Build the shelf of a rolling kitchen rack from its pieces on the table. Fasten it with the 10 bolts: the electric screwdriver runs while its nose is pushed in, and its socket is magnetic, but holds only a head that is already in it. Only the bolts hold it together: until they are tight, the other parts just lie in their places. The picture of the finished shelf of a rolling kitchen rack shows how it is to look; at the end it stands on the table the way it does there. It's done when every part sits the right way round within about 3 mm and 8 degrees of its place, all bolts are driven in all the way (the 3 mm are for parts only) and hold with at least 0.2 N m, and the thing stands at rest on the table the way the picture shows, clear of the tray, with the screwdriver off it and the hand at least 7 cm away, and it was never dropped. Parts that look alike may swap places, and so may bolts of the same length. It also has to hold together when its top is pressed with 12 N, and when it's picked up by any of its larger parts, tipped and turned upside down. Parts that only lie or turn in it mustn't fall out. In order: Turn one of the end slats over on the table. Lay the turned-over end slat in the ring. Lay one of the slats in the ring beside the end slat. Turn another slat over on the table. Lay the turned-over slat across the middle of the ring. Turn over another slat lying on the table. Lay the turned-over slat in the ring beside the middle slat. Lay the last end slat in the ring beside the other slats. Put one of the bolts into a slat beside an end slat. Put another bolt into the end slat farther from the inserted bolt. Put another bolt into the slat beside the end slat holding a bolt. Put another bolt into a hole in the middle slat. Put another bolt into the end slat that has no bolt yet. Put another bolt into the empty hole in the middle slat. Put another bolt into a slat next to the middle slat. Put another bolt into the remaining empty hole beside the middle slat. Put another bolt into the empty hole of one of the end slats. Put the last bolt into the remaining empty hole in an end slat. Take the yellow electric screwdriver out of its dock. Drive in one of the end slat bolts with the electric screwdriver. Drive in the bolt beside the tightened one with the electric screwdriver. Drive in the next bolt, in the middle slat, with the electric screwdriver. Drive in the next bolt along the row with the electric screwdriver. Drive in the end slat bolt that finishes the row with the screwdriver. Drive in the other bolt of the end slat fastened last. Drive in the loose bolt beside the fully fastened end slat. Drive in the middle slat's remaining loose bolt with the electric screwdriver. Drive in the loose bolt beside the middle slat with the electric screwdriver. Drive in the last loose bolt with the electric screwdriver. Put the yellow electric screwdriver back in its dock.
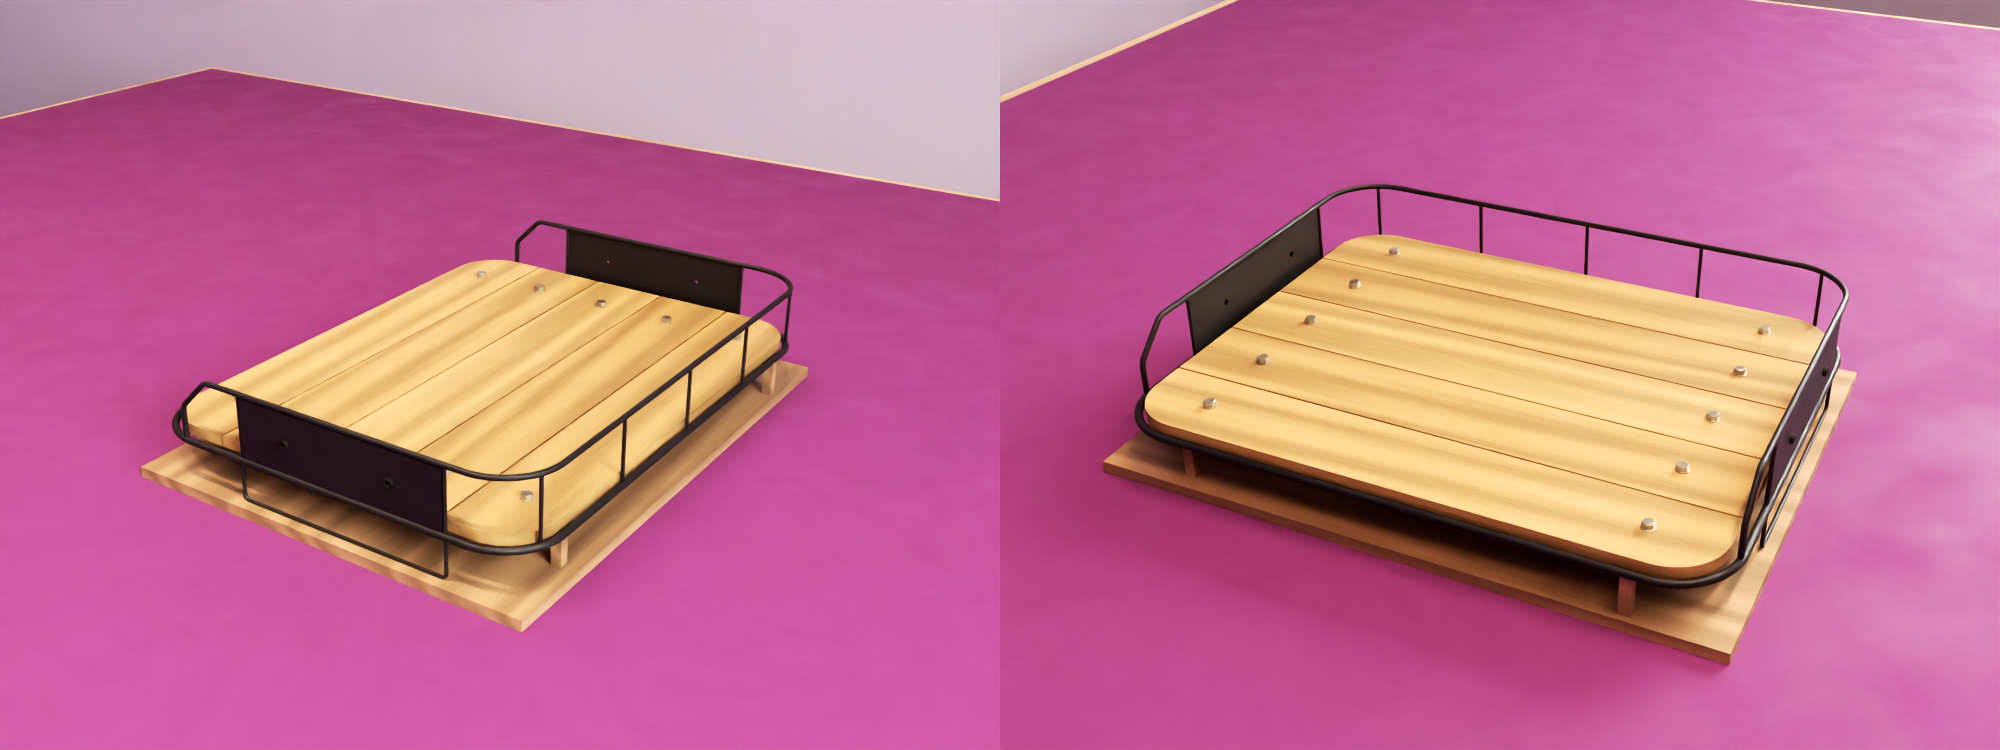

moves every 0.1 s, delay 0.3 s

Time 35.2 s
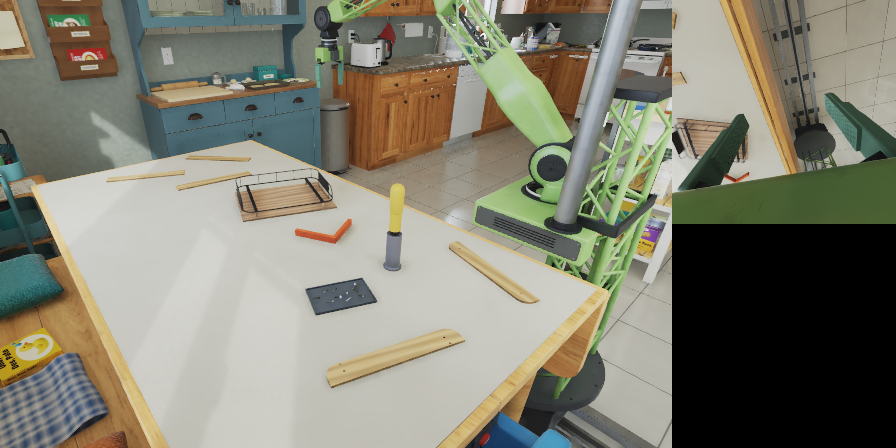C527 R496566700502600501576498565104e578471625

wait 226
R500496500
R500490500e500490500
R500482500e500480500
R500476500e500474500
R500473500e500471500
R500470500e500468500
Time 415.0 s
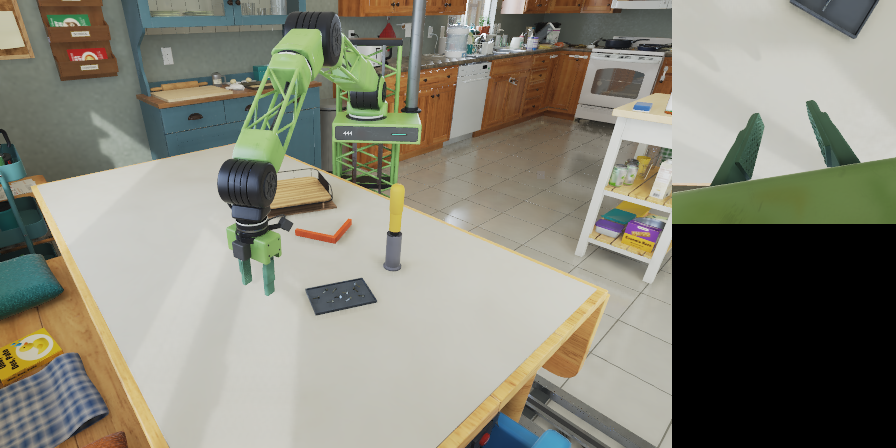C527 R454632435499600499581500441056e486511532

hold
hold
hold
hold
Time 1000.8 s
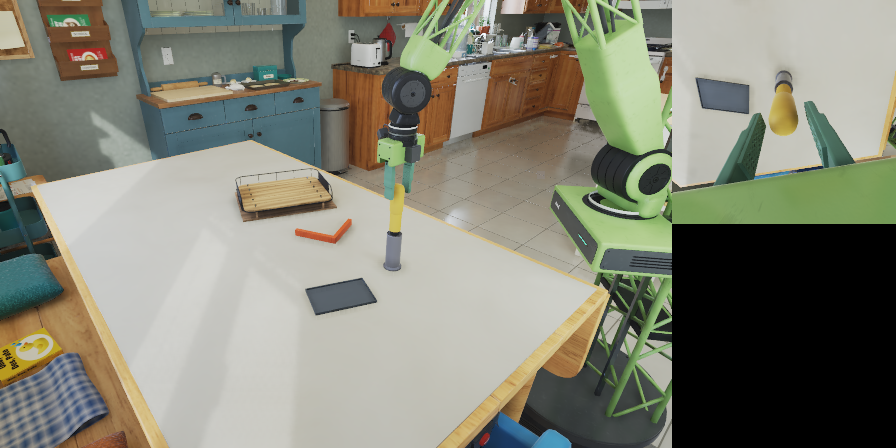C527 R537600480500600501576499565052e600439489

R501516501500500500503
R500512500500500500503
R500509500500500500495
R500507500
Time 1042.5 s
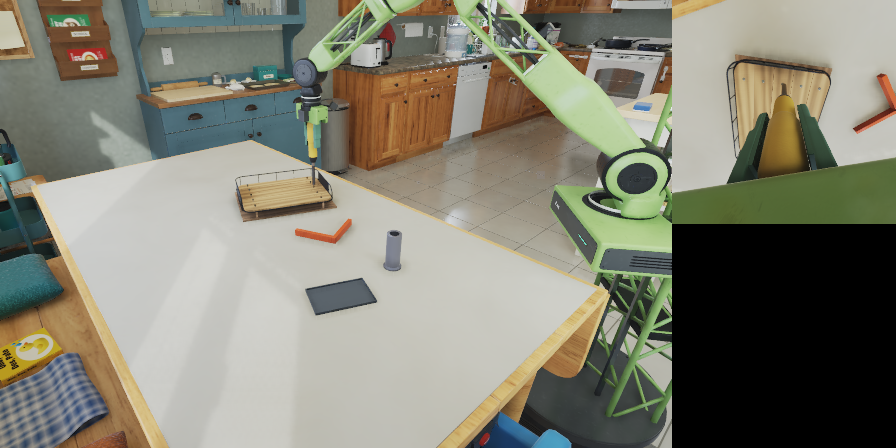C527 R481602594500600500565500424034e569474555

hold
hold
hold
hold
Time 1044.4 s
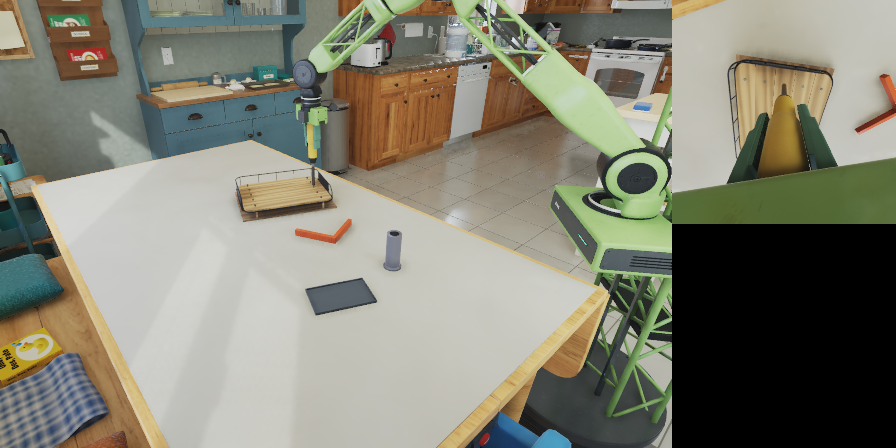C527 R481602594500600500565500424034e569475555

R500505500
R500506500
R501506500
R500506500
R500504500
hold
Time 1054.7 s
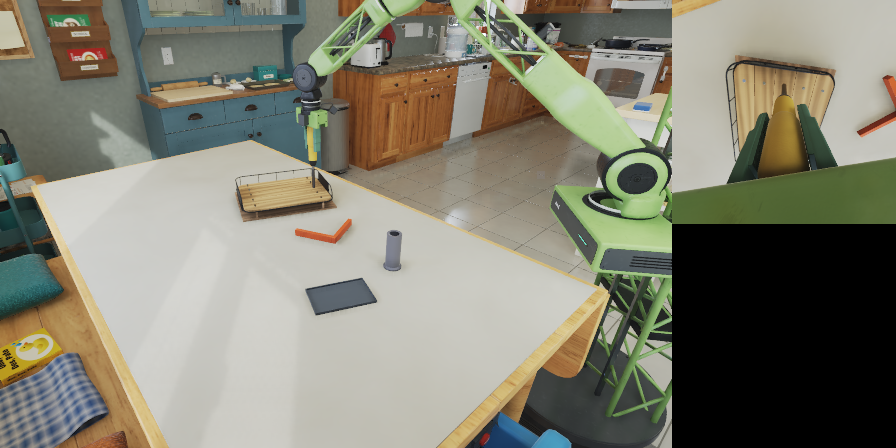C527 R481604594500600500565500424034e568475556

R492500523
R493500521
R496502514
hold
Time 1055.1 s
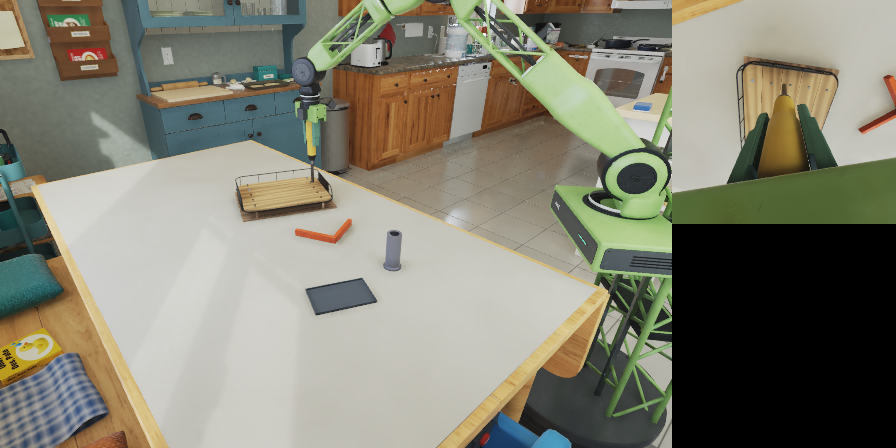C527 R480601599500600500565500424034e568477558

R500500501
R500500500
hold
hold
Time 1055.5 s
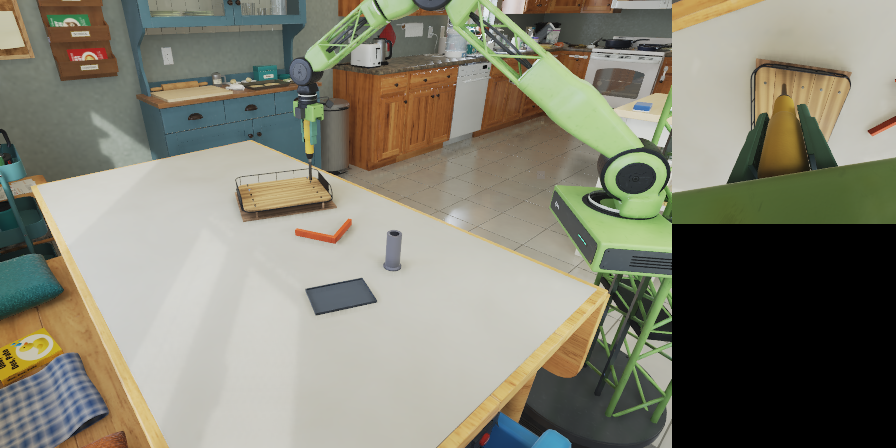C527 R478602605500600500565500424034e567480562

hold
hold
hold
hold
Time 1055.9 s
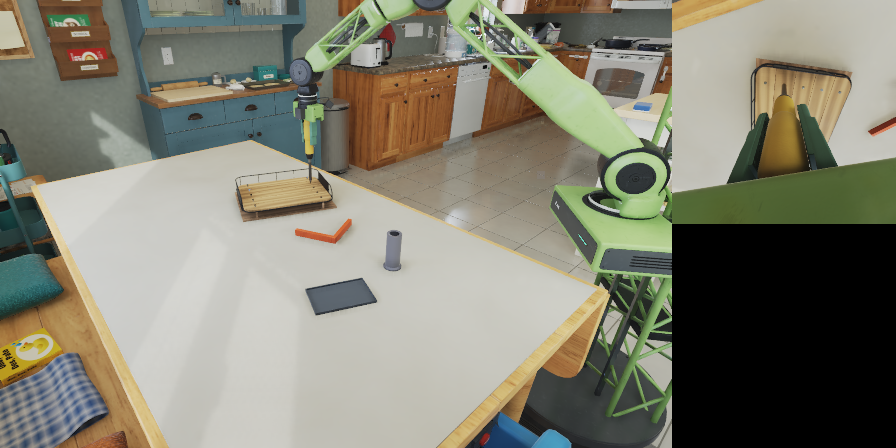C527 R478602606500600500565500424034e567480562

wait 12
R500500500
R500503500
R500505500
R500505500
R501506501
hold
R500505500
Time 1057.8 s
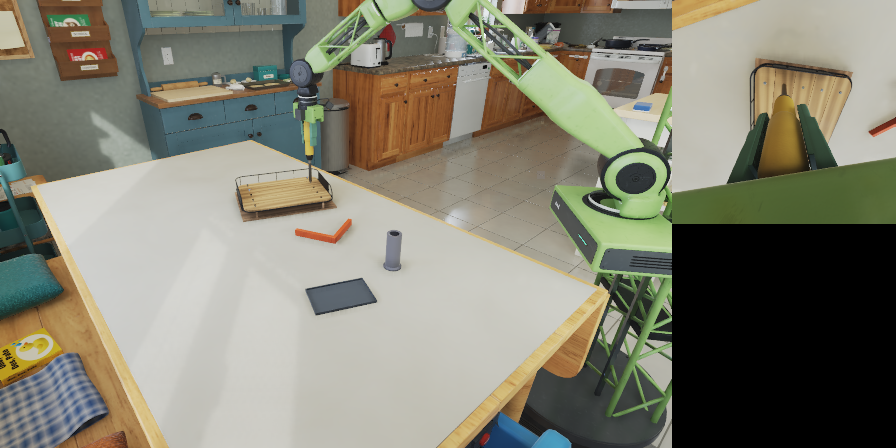C527 R478603605500600500565500424034e567481562

hold
R500506501
hold
R501506501
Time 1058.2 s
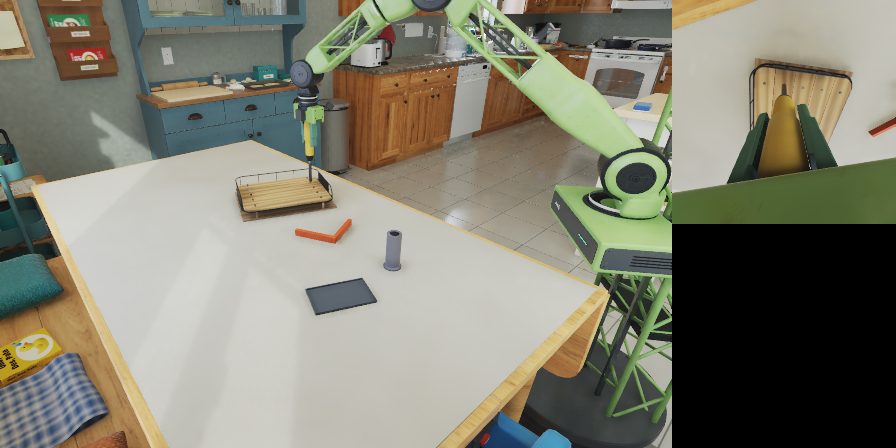C527 R478604606500600500565500424034e566481562

R500506500
hold
R500506500
hold
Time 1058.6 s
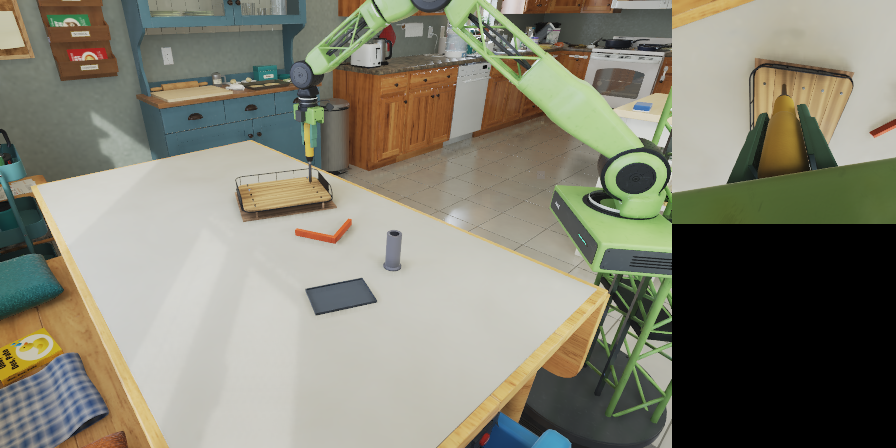C527 R478605606500600500565500424034e566481562

R500507501
hold
hold
R501507500
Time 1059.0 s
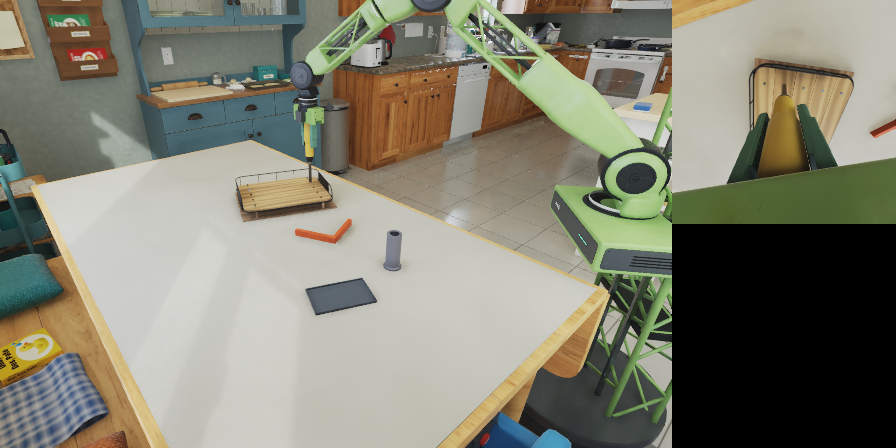C527 R478605605500600500565500424034e566481562

hold
hold
hold
hold
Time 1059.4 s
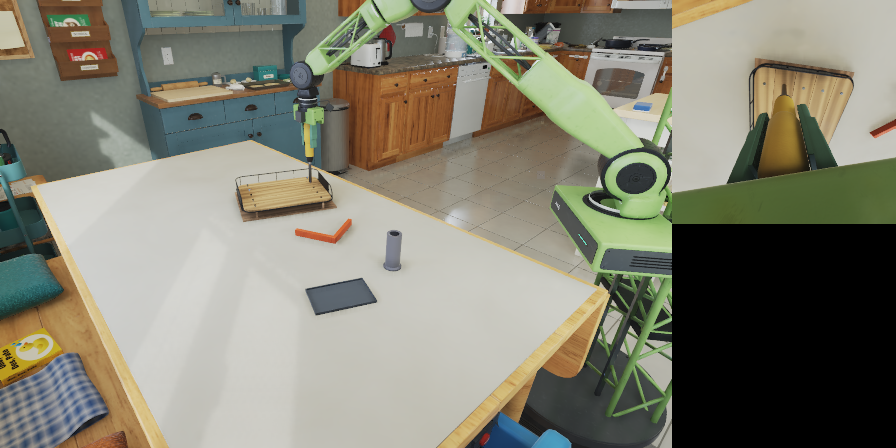C527 R478605605500600500565500424034e566481562

hold
R500507500
hold
R500507501
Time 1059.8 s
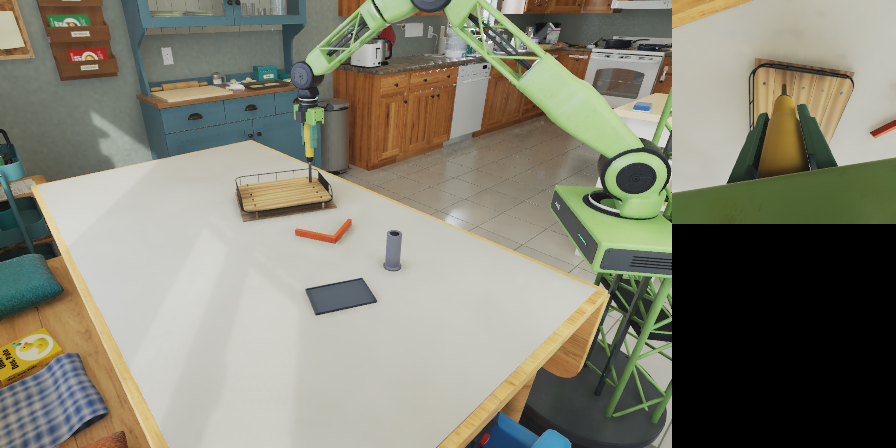C527 R478605606499600500565500424034e566481562

hold
hold
R500507500
hold
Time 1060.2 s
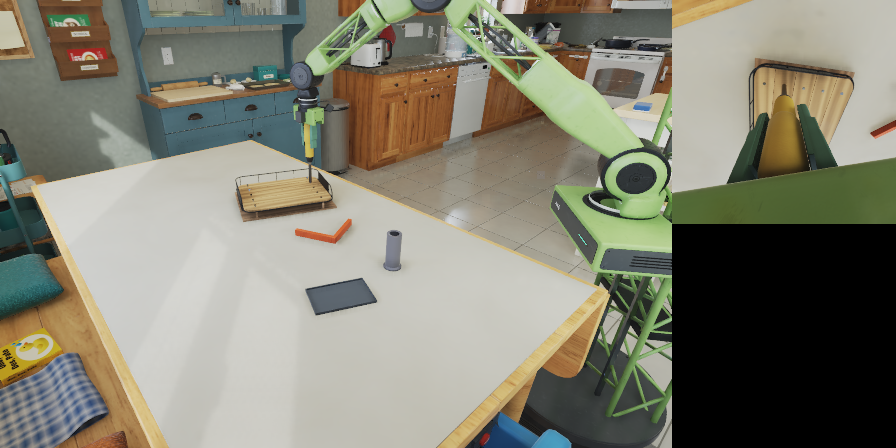C527 R478605605500600500565500424034e566481562

hold
hold
R501507501
hold
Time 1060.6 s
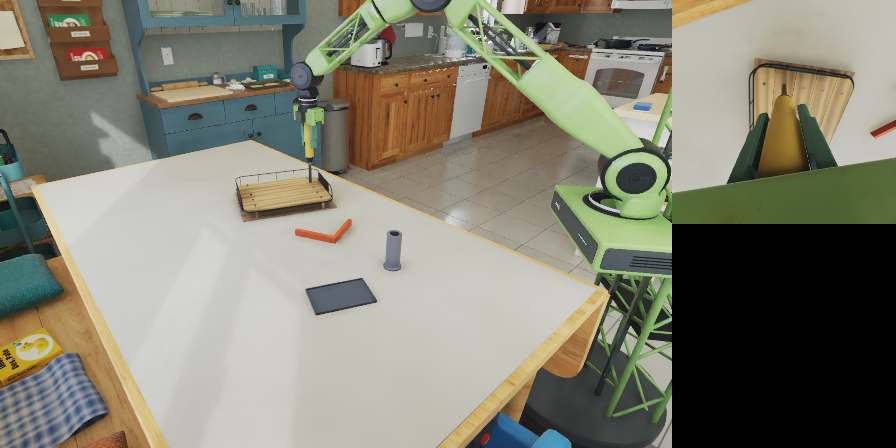C527 R478605605500600500565500424034e566481562

hold
R500507500
hold
hold
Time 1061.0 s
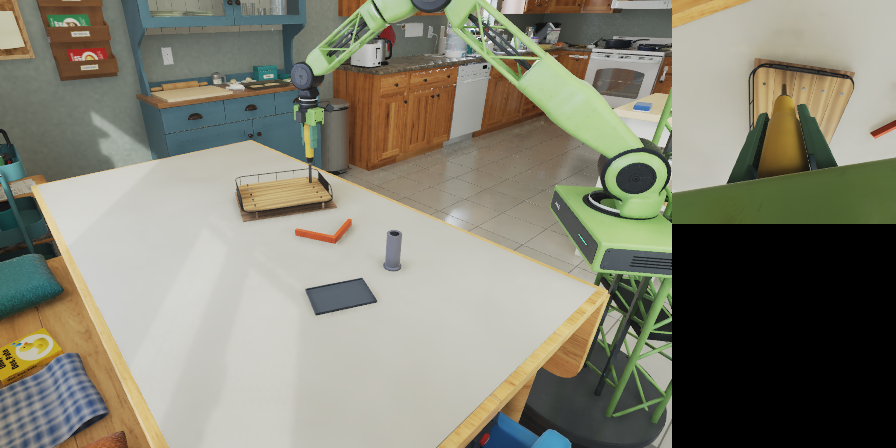C527 R478606606499600500565500424034e566481563

hold
R500507500
R500508501
hold
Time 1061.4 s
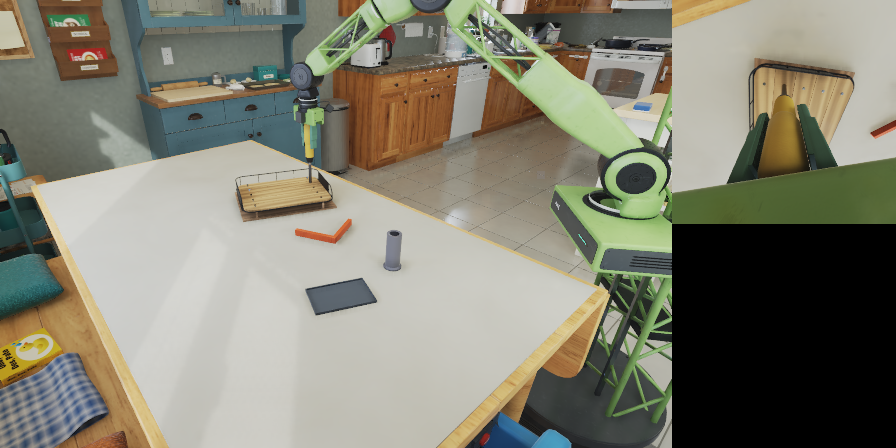C527 R478606606500600500565500424034e566482563

hold
R500507500
hold
hold
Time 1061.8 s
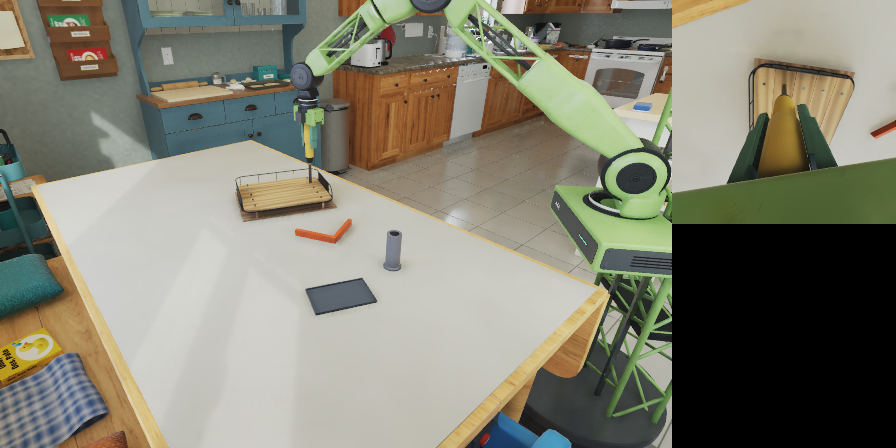C527 R478606606500600500565500424034e566482563

hold
R501508501
hold
hold
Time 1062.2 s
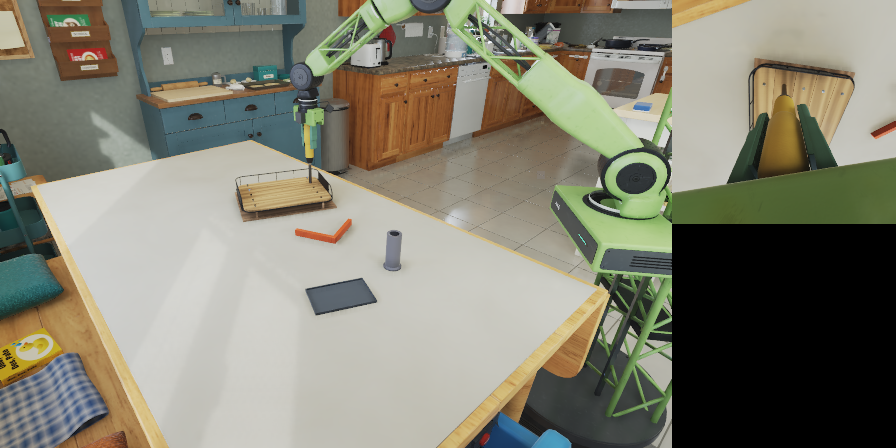C527 R478606605500600500565500424034e566482562

R500507500
hold
hold
hold
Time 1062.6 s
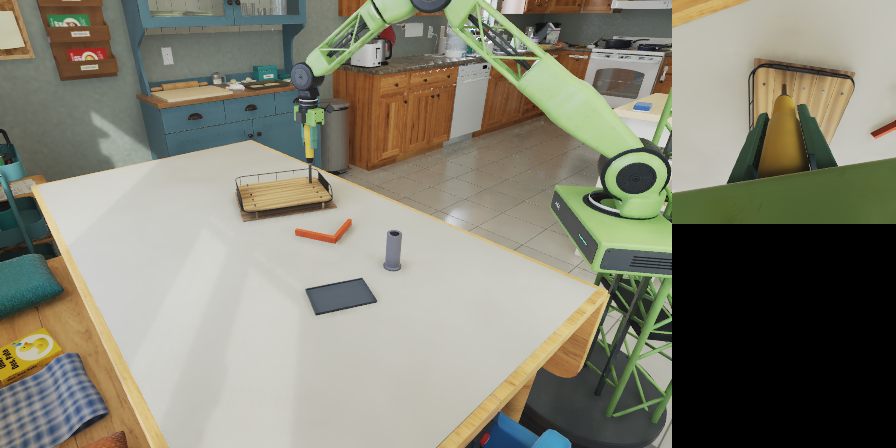C527 R478606606499600500565500424034e566482563

R500508500
hold
hold
R501507501
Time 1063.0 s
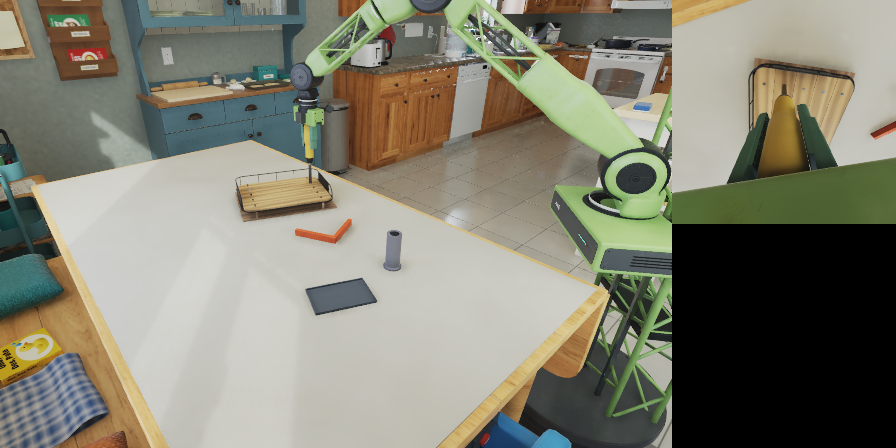C527 R478606606499600500565500424034e566482563

hold
R500508500
R500508500
hold
